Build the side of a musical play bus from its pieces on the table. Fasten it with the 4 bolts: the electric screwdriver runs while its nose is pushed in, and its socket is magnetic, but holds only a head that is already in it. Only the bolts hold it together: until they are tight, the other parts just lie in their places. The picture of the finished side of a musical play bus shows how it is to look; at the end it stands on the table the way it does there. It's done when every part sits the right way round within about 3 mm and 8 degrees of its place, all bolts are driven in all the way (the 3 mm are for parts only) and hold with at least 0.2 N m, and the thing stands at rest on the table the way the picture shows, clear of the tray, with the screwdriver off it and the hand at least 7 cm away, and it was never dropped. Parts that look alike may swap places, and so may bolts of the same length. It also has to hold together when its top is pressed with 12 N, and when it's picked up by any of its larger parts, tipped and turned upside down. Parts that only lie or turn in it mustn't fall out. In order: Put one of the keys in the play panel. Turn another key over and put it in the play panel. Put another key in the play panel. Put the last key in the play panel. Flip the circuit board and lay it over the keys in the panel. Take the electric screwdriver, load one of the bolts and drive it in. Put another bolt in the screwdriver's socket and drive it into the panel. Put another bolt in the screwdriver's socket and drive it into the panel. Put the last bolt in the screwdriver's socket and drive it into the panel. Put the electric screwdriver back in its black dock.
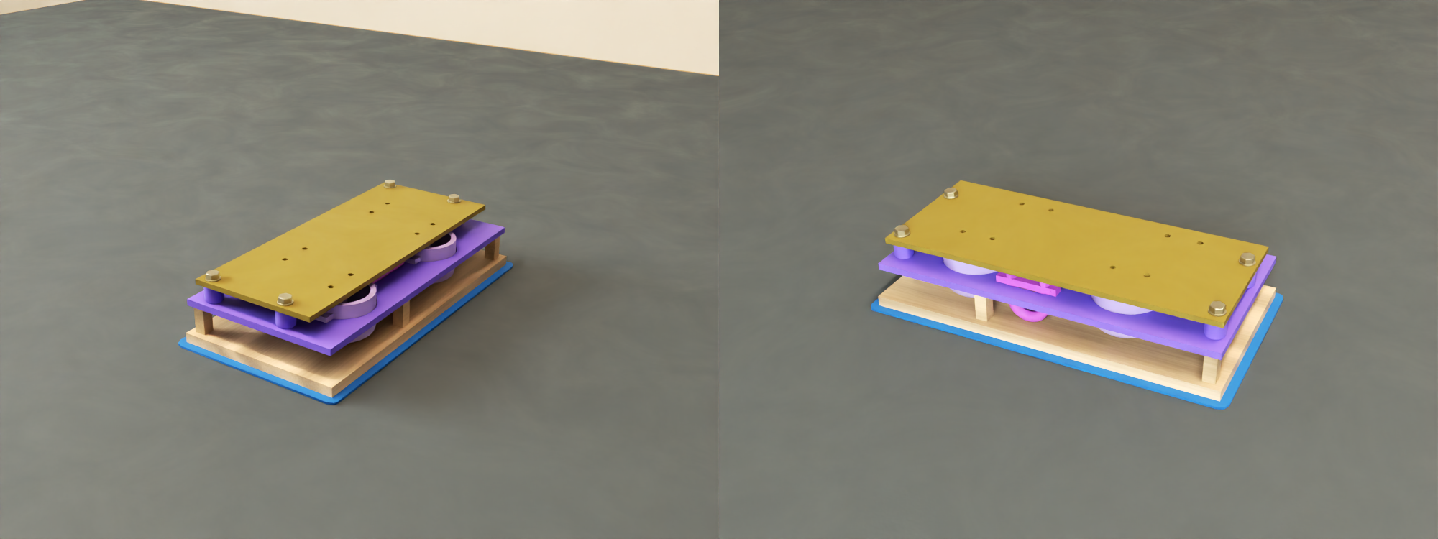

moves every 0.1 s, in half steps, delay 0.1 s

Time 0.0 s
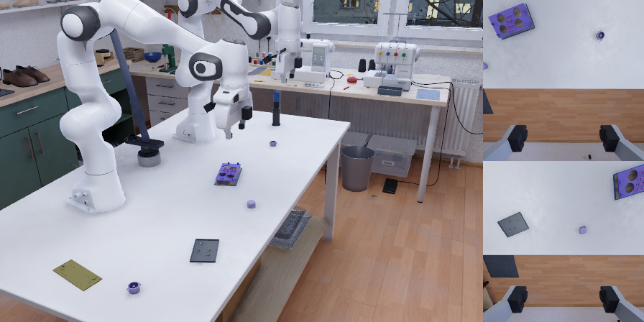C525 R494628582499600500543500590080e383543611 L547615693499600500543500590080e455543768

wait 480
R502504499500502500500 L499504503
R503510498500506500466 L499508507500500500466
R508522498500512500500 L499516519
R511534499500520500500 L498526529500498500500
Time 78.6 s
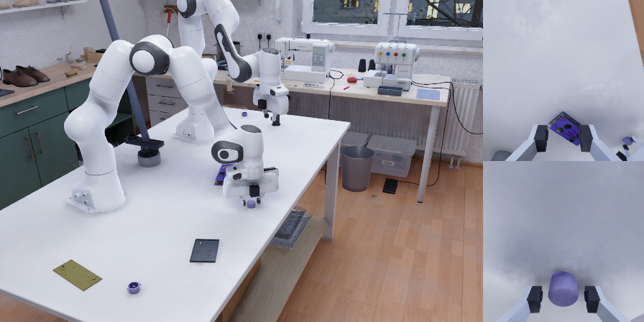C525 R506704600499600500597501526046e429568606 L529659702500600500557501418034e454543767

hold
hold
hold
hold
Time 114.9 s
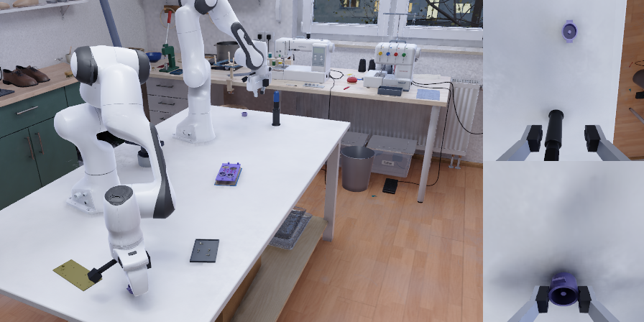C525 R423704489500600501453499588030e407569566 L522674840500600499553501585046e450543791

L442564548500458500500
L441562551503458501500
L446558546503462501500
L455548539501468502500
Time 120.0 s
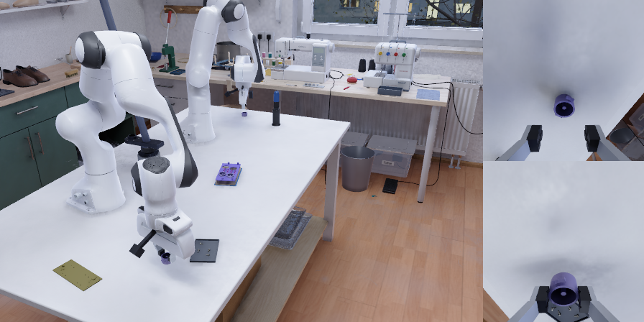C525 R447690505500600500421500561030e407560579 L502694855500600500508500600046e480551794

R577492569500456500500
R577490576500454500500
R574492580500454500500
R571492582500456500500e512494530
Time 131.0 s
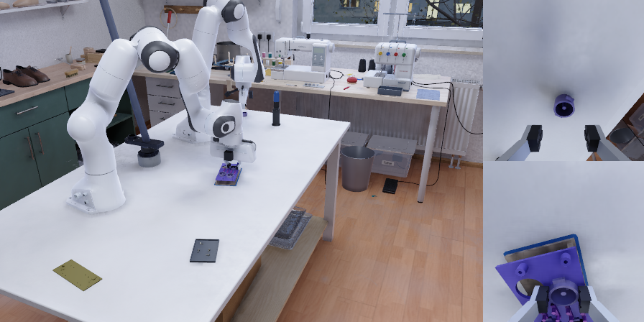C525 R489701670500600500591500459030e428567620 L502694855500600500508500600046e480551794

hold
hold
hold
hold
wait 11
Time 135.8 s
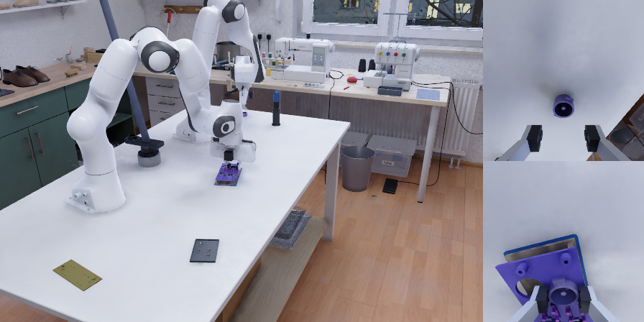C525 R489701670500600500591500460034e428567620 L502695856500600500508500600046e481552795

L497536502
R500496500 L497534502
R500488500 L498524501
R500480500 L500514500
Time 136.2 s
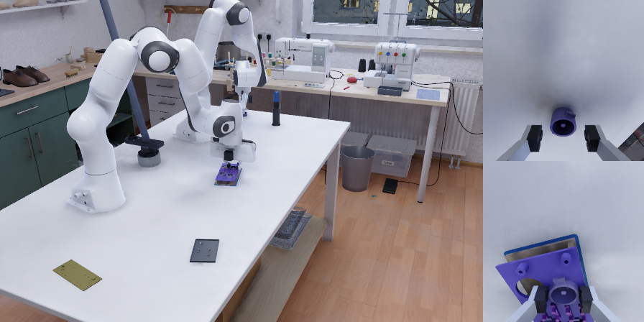C525 R489701670500600500592500460033e428567620 L501702856500600500508500600046e487556799

R499472498500504500500 L500508500500500500474
R499464489500508500500 L500504500
R500454475500516500540
R497448458501528502540
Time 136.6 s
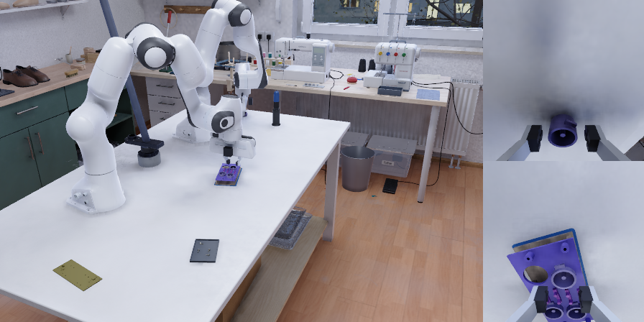C525 R489695669500600500590500457033e424563618 L501704856500600500508500600043e489558801

R499446444501538502540
R497446429500548500535
R496448415500556500500
R495450413500558500500
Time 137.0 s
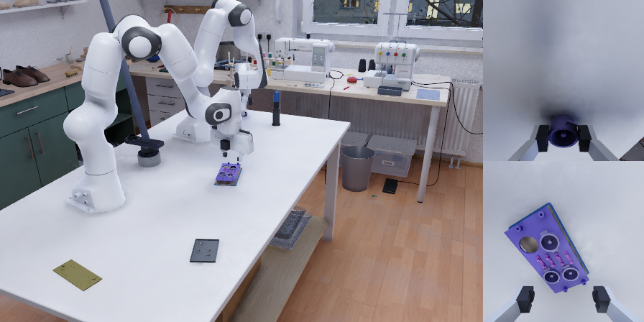C525 R489684658500600500576500435071e414555615 L501704856500600500508500600031e488558801

R494452412501558502500
R494450410501560502500
R491450405499564503500
R483456404498564501500
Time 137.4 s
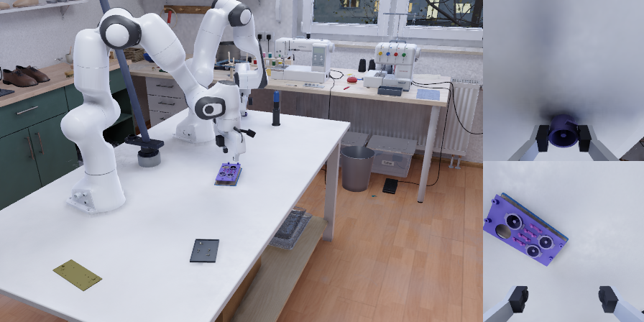C525 R487674639500600501541501409078e401548614 L501704856500600500508500600031e488558801

R480462401498564501500
R477468405500562500500
R473474405500562500500
R471476402499562503500
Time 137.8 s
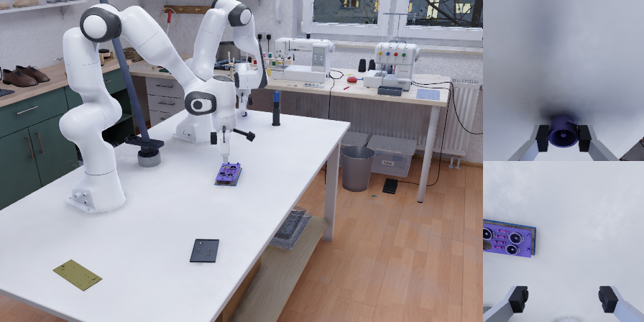C525 R483665619500600501495501400078e389544615 L501704856500600500508500600031e488558801

R468476397499564503500
R463476397498566501500
R460480399500566500500
R458484400500566500500
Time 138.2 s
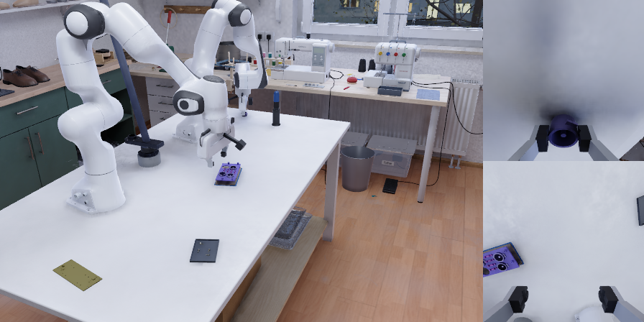C525 R476660598500600501449501414078e381543615 L501704856500600500508500600031e488558801

R454490404498566501500
R453492412498562501500
R449496416498560501500
R445500414501562502500
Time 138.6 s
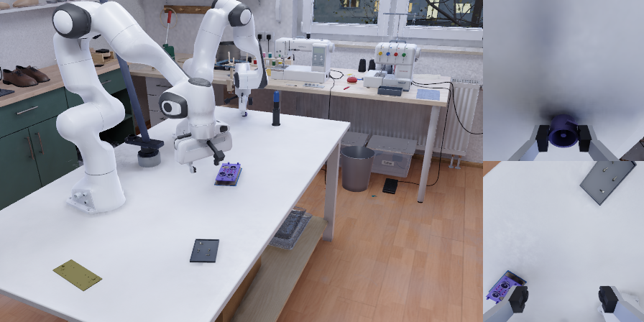C525 R467658578500600501415501447078e375542616 L501704856500600500508500600031e488558801

R443504413501566502500
R438504413498566501500
R436504414498566501500
R435506415498566501500
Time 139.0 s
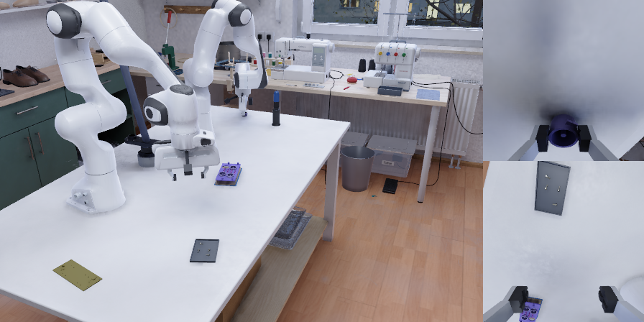C525 R455658560500600501400500493078e373542615 L501704856500600500508500600031e488558801

R434512418500566500500
R431516424498564501500
R429520430498564501500
R425522432498566501500
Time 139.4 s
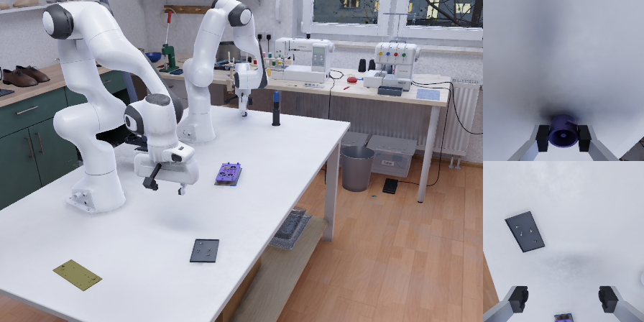C525 R441660542500600501409500541078e373542612 L501704856500600500508500600031e488558801

R423526431500568500500
R421528432500568500500
R421532436498568501500
R422536442498566501500
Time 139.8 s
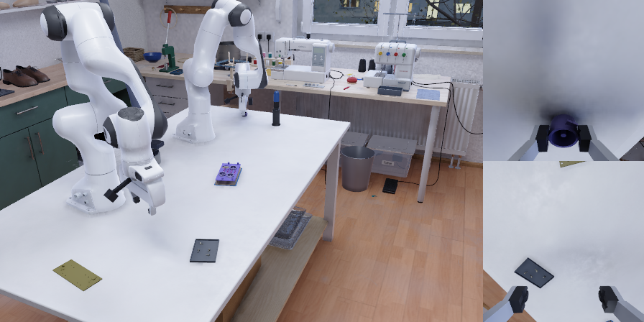C525 R425665528500600501440499580078e375542605 L501704856500600500508500600031e489558801

R425542448498564501500
R425548452498566501500
R425554455501568502500
R423560460500568500500
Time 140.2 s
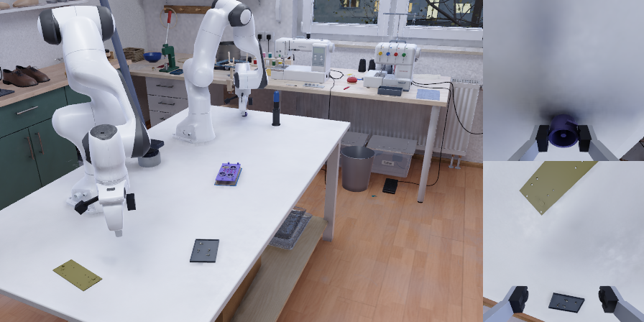C525 R409674517500600500485500599078e377544595 L501704856500600500508500600031e489558801

R424562462498568501500
R428560465498564501500e502526433
R437552469498556501500
R448542476500546500500
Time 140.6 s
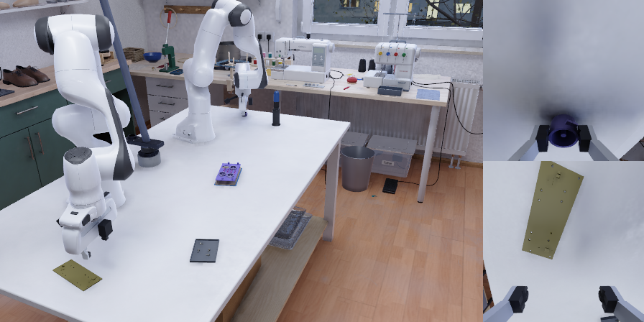C525 R393686509500600501535499594078e378549581 L501704856500600500508500600031e489558801

R463532482500534500500
R474522487498522501500
R484512493498512501500
hold
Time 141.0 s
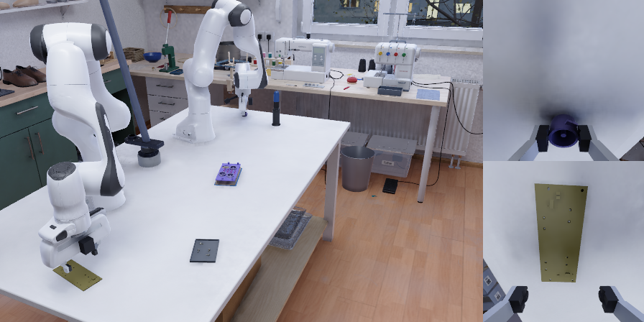C525 R384694504500600501559499581078e378553573 L501704856500600500508500600031e489558801

R498500497500502500500
hold
hold
hold
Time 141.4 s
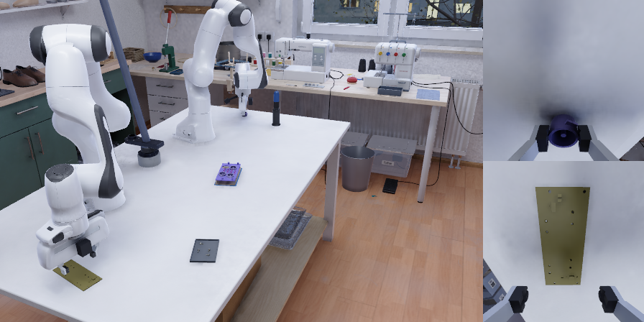C525 R383694504500600501561499579078e378554572 L501704856500600500508500600031e488558801

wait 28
L500496500
L499490498
L499480498
L502472499
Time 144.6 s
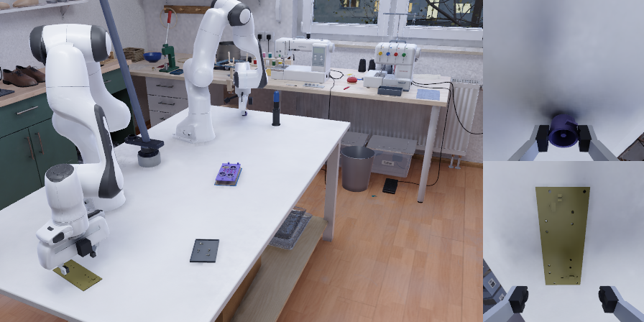C525 R383694504500600501561499579078e378554572 L501702856500600500508500600031e488557800

L507462496
L510456490500502500500
L521446479
L532440471500504500500
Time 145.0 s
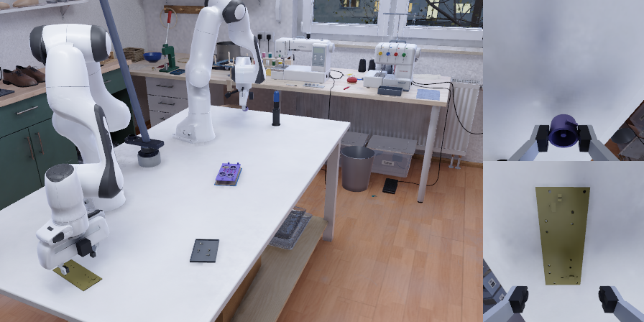C525 R383694504500600501561500579078e378554572 L503694854500600500508500600031e481552795

L541442463
L541448459498504501500
L546448454498506501500
L553438448500506500500
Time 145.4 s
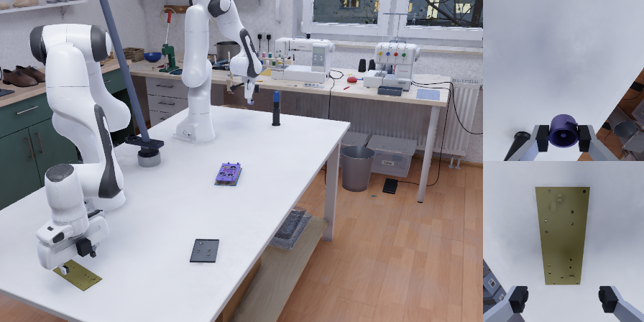C525 R383694504500600501561499579078e378554572 L511682847500600500511500599031e464545791

L559430445500506500500e403494506
L559426442499506498500
L559430438497508499500
L557434434498508501500
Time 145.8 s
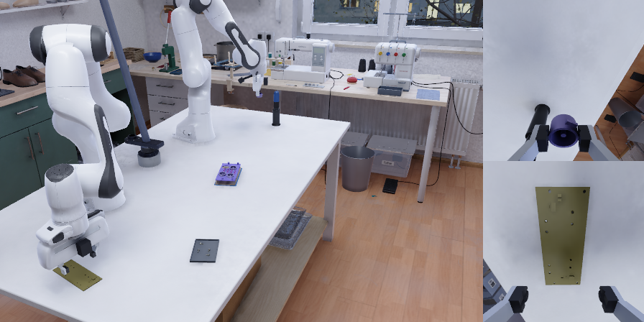C525 R383694504500600501561499579078e378554572 L523668834500600500515500599031e444544792

L553440430500508500500
L548446425500506500500
L543452421498506501500
L541456413498508501500
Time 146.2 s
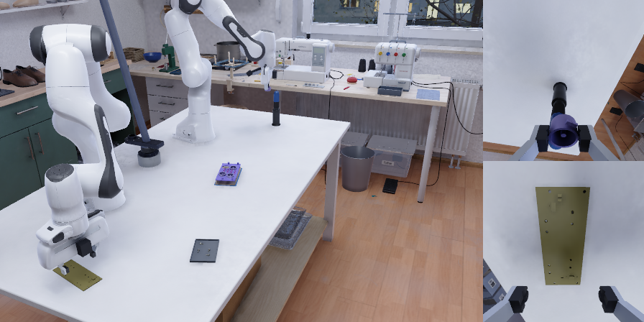C525 R383694504500600501561499579078e378554572 L534656819500600501519500598031e436544791

L538458404499508498500
L537462402500508500500
L535464403498508501500
L532468400498508501500
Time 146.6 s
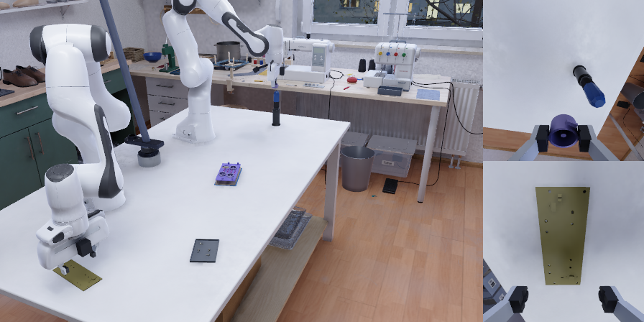C525 R383694504500600501561500579078e378554572 L542648799500600501525499597031e434544790

L523474398497508499500
L515480396499508498500
L505486394498508501500
L499492391498508501500
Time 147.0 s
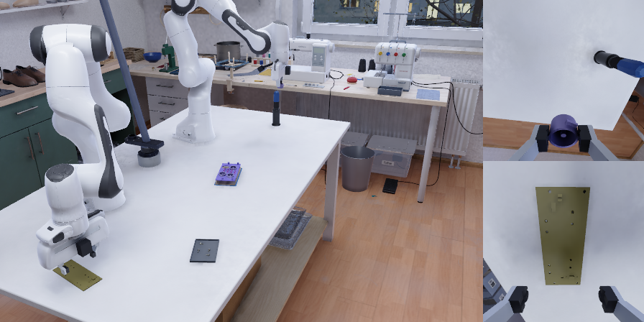C525 R383694504500600501561500579078e378554572 L546643778500600500530500595031e436544789

L495496393498508501500
L493500396500508500500
L489502398500508500500
L485504399497508499500
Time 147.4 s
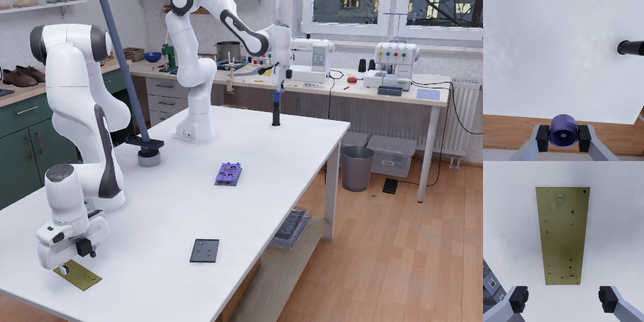C525 R383694504500600501561500579078e378554572 L545642756500600501535500594031e439543787

L478508398497508499500
L470514400498506501500
L463522404500506500500
L456526408500508500500
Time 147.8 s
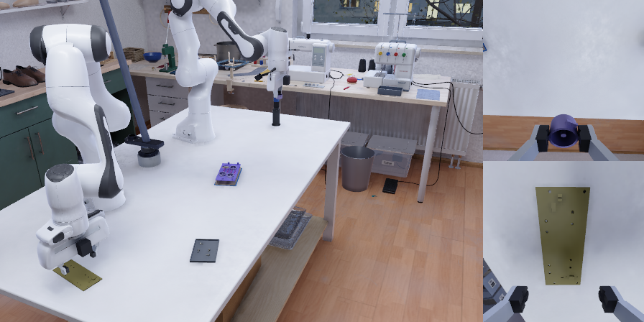C525 R383694504500600501561500579078e378554572 L539644734499600500539500592031e442542783

L450530409498508501500
L447534413498508501500
L446534415
L448534419497506499500
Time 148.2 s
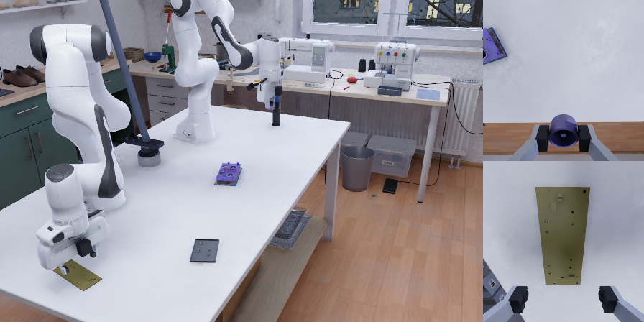C525 R383694504500600501561500579078e378554572 L529650716499600501544500590031e445542779

L448536426498508501500
L442544432500508500500
L436550435500506500500
L430558440498506501500
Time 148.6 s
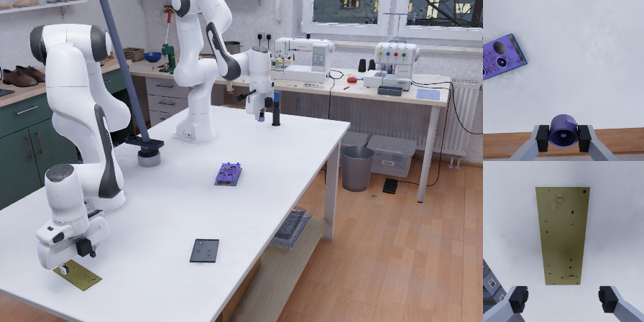C525 R383694504500600501561500579078e378554572 L517658700500600501548499588031e449542772

L429562446498506501500
L428564448499506498500
L427564451499506498500
L425566452498506501500
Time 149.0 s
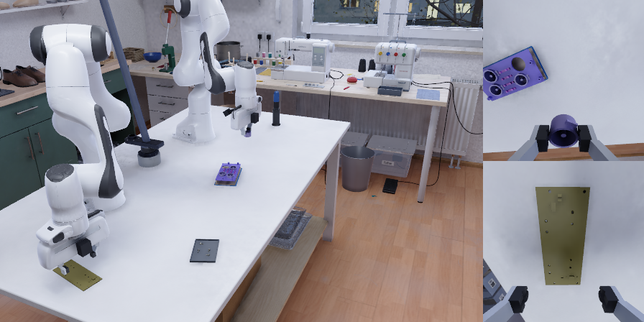C525 R383694504500600501561500579078e378554572 L502671688500600501551499586031e454543763

L426566454498506501500
L433566457498506501500
L440562462498506501500
L453556469
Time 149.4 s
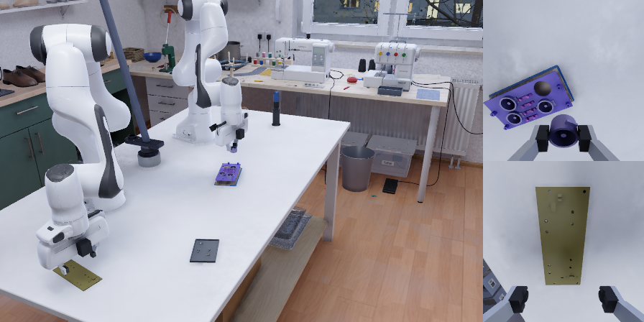C525 R383694504500600501561500579078e378554572 L487685679500600501555499584031e460547751

L466548475497504499500
L480540484
L488530491
L496520497500500500500
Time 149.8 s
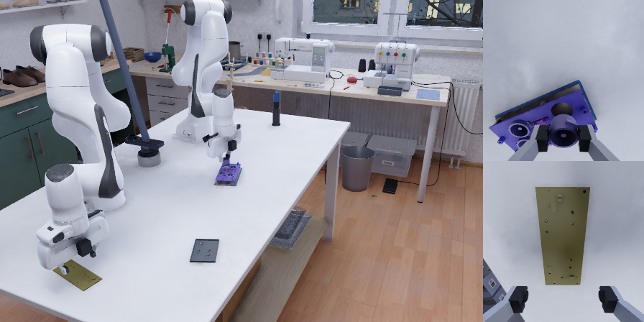C525 R383694504500600501561500579078e378554572 L480694674500600500556500583031e464552741

L500512500
hold
L500500500
hold
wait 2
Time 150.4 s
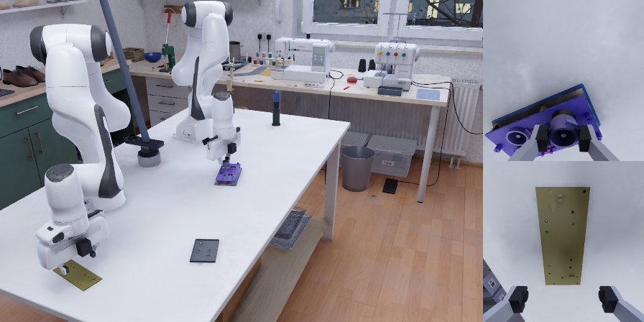C525 R383694504500600501561499579078e378554572 L480696674500600500557500582031e465554738

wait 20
L500502500
L500506500
L501510502500512500500
L501510502500528500500
L501508502500540500500
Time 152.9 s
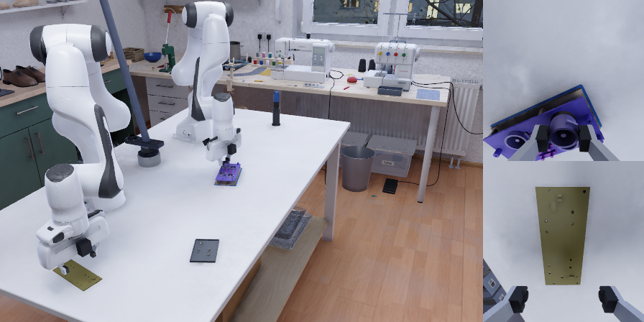C525 R383694504500600501561499579078e378554572 L480698675500600500562500579031e466554737

L503504501500546500500
L503504501500548500500
L501504502500550500500
L501506502500544500500
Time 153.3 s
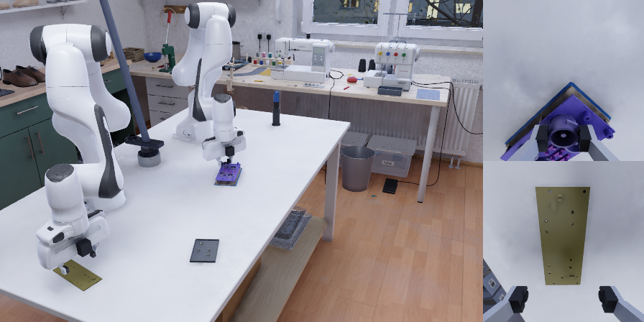C525 R383694504500600501561499579078e378554572 L480699675500600500585500553031e468555737

L501508502498532501500
L501510502498518501500
L500508500500508500500
L500506500
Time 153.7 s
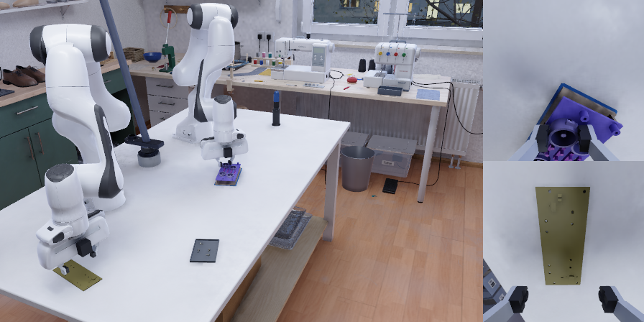C525 R383694504500600501561499579078e378554572 L481700675500600499594500534031e471556737

L500504500
hold
L500502500
L500502500
